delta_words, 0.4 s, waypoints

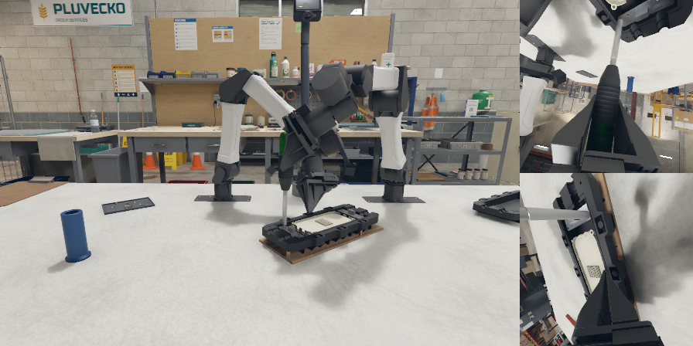R 130 257 706, 13 80 -59, -37 59 72, 2. L 62 127 642, -80 57 18, -23 -2 -97, 35. Camera 312, 0 22 98, 100 0 0

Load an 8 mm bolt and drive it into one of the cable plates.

R right 0 tipaway 0 open 1 L down 3 tipaway 0 close 10
